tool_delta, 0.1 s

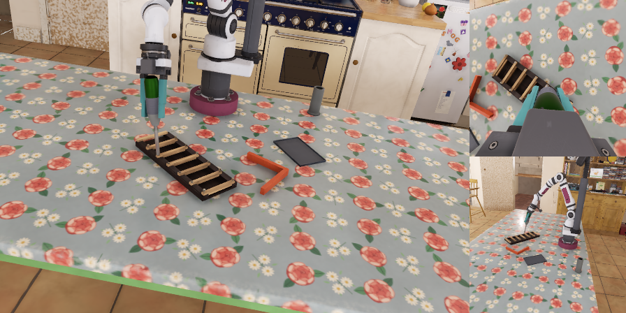R -152 503 1015, 6 93 -37, -94 18 29, 37. Camera 644, 6 51 86, 99 -12 0

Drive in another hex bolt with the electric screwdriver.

R495509497506504502463
